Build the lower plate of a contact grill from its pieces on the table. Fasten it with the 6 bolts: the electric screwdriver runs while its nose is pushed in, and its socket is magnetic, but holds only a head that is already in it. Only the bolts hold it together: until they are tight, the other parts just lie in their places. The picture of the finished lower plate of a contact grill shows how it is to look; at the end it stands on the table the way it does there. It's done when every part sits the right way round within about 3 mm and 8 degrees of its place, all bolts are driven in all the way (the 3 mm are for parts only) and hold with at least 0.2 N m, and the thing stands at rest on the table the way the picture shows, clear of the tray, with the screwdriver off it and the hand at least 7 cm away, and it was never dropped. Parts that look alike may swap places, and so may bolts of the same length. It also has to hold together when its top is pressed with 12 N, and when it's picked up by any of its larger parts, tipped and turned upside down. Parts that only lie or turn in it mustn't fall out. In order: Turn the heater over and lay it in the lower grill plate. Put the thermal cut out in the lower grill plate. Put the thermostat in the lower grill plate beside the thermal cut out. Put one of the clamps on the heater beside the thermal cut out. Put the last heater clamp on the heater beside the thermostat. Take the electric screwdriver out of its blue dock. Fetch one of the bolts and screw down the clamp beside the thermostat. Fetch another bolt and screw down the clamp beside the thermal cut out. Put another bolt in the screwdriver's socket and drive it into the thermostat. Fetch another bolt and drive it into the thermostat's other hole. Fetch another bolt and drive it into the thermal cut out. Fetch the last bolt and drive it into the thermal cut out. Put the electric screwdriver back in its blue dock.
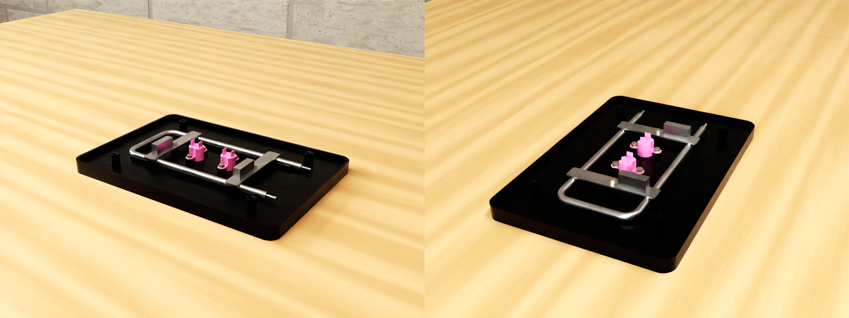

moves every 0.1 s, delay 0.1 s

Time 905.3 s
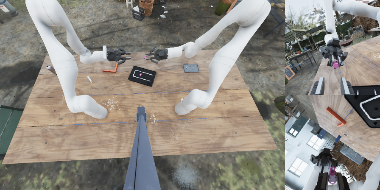C569 R506649383402522497515556418015e611561364 L469645383600507506503533406026e398561364

R498522491510496477500 L472509494478497511500
R498522491510495476500 L471509492478496512494
R498522492510494476500 L471509491478494512500
R497521493509494476500 L472508493478493512500e511484484
R498520494508494477500 L473508494479493511504
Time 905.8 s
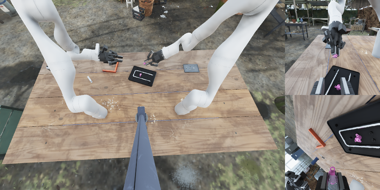C569 R505660379420560497545558432015e592544351 L453649379595529506508494400026e399551355

R498518495507494478500 L475508495481493511500e512489489
R498517495507493479500 L475509495482492511500
R498517496506493480500 L477507495483492510500
R498517495505493480500 L478506495484492510500
R498517494505493480500 L478506495484491510500
